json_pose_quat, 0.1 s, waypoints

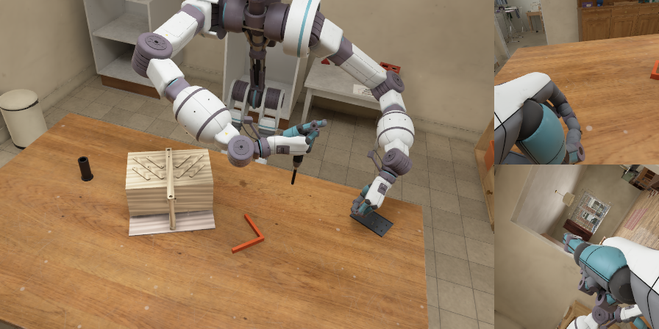R 548 344 458, -91 40 10, 41 91 7, 0, tips 86 116 98, 32 53 85, 7 45 71. L 471 564 65, 11 -46 -88, -99 -11 -7, 0, tips 24 -51 133, 28 -65 136, 9 -55 83. Base. Camera 1587 381 1150, -74 -17 -65, -29 95 8
{"right": {"position": [0.548, 0.344, 0.458], "rotation": [0.721, -0.114, -0.660, -0.179], "gripper": 0.000, "thumb": [0.086, 0.116, 0.098], "index": [0.032, 0.053, 0.085], "middle": [0.007, 0.045, 0.071]}, "left": {"position": [0.471, 0.564, 0.065], "rotation": [0.137, 0.716, -0.653, 0.204], "gripper": 0.000, "thumb": [0.024, -0.051, 0.133], "index": [0.028, -0.065, 0.136], "middle": [0.009, -0.055, 0.083]}, "base": [0.000, 0.000, 0.000]}

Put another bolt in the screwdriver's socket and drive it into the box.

{"right": {"rotation": [0.716, -0.119, -0.664, -0.183], "thumb": [0.084, 0.117, 0.099], "index": [0.032, 0.055, 0.082], "middle": [0.007, 0.049, 0.068]}, "left": {"position": [0.454, 0.596, 0.042], "rotation": [0.089, 0.726, -0.668, 0.135], "gripper": 0.001, "thumb": [0.026, -0.053, 0.133], "index": [0.029, -0.061, 0.134], "middle": [0.009, -0.055, 0.082]}, "base": [0.000, 0.001, 0.000]}
